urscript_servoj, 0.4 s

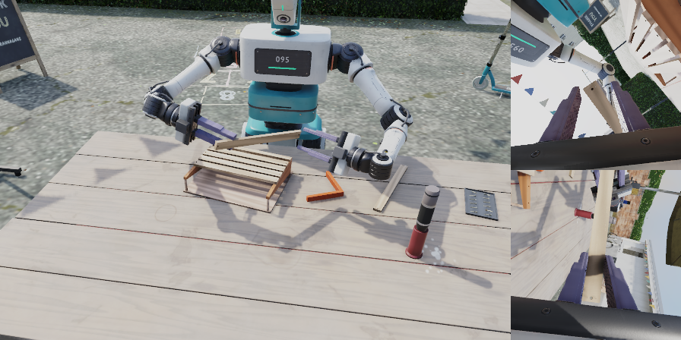R joints 54 43 -36 85 -60 63 31, 575 -105 270, 23 94 -24, 1 25 97, 25. L joints 57 35 -53 62 -31 102 150, 437 108 217, -50 -86 -1, 44 -25 -86, 48. Torso joints 293. Base. Camera 1597 128 875, -82 -13 -56, -16 99 0
servoj([0.9354, 0.7529, -0.6307, 1.4835, -1.0529, 1.0987, 0.5391]) # right
rq_move(204) # right
servoj([0.9959, 0.6187, -0.9329, 1.0885, -0.5350, 1.7808, 2.6246]) # left
rq_move(158) # left
set_torso([0.293])
set_base([0.000, 0.000, 0.0000])

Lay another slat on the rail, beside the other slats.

servoj([1.0752, 0.6106, -0.6377, 1.3948, -1.0416, 1.3139, 0.2191]) # right
rq_move(224) # right
servoj([0.9451, 0.6225, -0.9108, 1.2223, -0.5466, 1.6800, 2.6675]) # left
set_torso([0.292])
